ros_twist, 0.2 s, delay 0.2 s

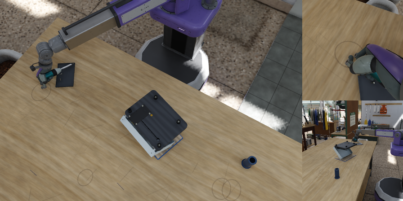R 792 -333 26, 40 55 -73, 13 -82 -55, 0, tips 35 64 102, 18 32 74, 6 29 74, -9 26 68, -19 27 69. Base. Camera 1023 477 1300, -33 -22 -92, -53 85 -2

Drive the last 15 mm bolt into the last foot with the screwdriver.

twist: {linear: {x: 0.030, y: -0.007, z: 0.026}, angular: {x: 0.00, y: 0.00, z: 0.00}}
gripper: {position: 0.000}
thumb: {thumb_x: 0.000, thumb_y: 0.000, thumb_z: 0.000}
index: {index_x: 0.000, index_y: 0.000, index_z: 0.000}
middle: {middle_x: 0.000, middle_y: 0.000, middle_z: 0.000}
ring: {ring_x: 0.000, ring_y: 0.000, ring_z: 0.000}
little: {little_x: 0.000, little_y: 0.000, little_z: 0.000}
cmd_vel: {linear: {x: 0.000, y: 0.000}, angular: {z: 0.00}}
